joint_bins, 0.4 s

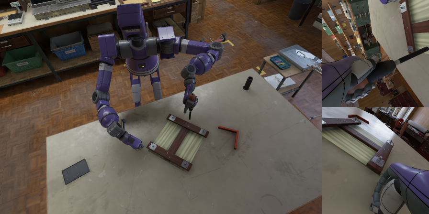R joints 75 22 -40 69 66 -68 -33, 599 -81 8, -9 5 -99, 55 83 -1, 0, tips 18 39 104, 19 55 105, 6 44 70, -10 40 61. L joints 112 74 -77 128 29 -57 -13, 582 290 311, 75 56 -34, -57 82 9, 0, tips 65 -96 79, 21 -30 73, 5 -26 65, -11 -25 60. Torso joints 381. Base. Camera 1161 64 1119, -61 3 -79, 11 99 -5

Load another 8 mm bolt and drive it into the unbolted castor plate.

127 127 125 121 131 133 121 1 127 124 130 127 131 130 128 128 130 128 128 133 127 128 127 128 127 128 129 0 128 128 128 128 128 128 128 128 128 128 128 128 129 128 128 128
